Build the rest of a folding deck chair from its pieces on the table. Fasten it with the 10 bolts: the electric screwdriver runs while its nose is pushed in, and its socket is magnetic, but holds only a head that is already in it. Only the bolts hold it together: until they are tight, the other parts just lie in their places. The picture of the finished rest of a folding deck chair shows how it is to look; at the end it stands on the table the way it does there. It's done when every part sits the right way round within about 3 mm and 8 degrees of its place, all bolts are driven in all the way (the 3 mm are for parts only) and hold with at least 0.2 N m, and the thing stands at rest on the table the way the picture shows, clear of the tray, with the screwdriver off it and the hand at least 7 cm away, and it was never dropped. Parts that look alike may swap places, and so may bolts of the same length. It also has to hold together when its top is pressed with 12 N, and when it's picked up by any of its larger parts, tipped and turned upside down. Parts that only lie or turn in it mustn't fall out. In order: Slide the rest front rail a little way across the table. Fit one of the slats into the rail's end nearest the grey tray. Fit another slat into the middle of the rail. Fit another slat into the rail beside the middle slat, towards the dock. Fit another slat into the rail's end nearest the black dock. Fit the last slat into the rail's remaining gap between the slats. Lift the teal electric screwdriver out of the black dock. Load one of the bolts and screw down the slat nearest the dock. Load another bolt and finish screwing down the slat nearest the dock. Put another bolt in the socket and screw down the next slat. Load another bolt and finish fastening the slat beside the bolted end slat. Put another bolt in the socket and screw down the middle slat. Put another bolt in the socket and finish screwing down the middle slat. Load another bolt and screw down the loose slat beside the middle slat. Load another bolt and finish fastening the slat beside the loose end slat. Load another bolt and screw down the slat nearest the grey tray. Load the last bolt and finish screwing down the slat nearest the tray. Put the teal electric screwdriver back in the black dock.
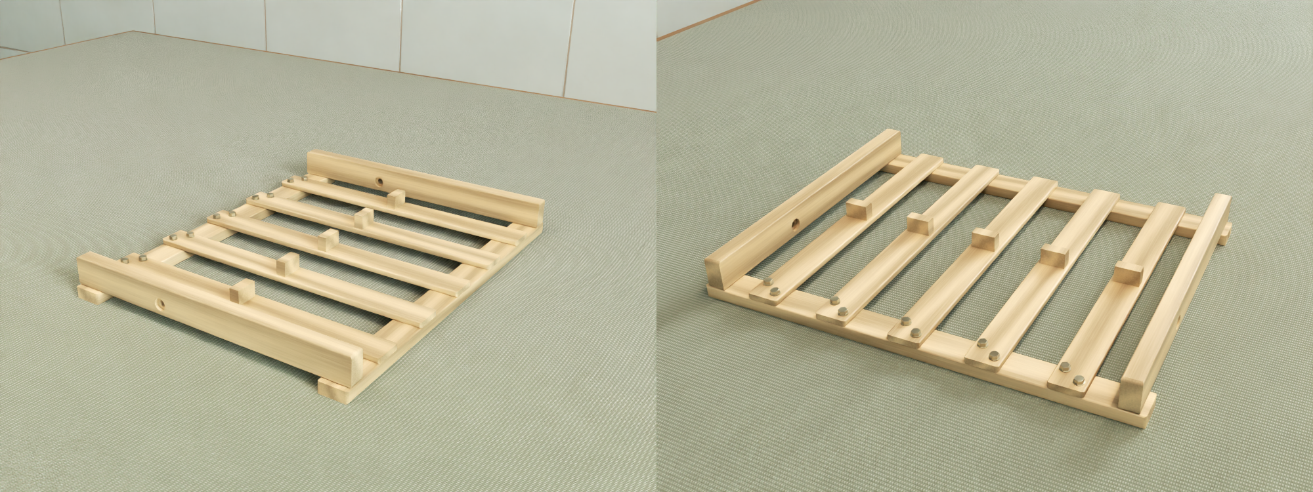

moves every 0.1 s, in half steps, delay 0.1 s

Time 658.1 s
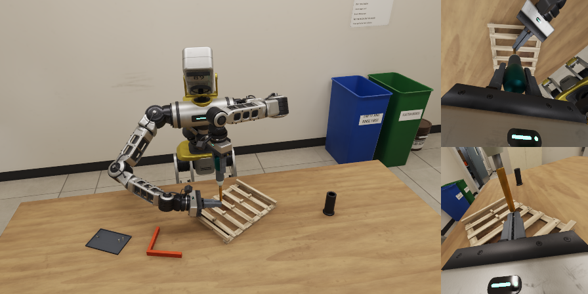C530 R498708502597519514514500401002e389690540 L498667502501600500445500583037e557621543

L500502500500476500500
L500500500502476502500
L500500500500478500500
L498498500500482500500
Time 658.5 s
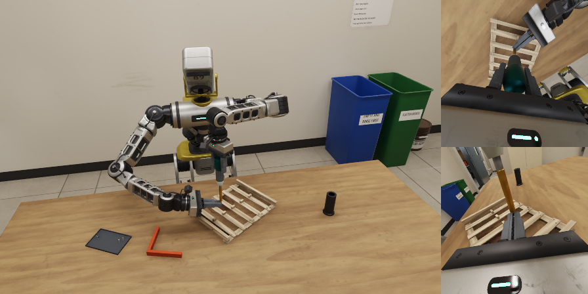C530 R498708502597519514514500401002e389690540 L498667502500600500431500572037e557621543

hold
L500500500
hold
hold
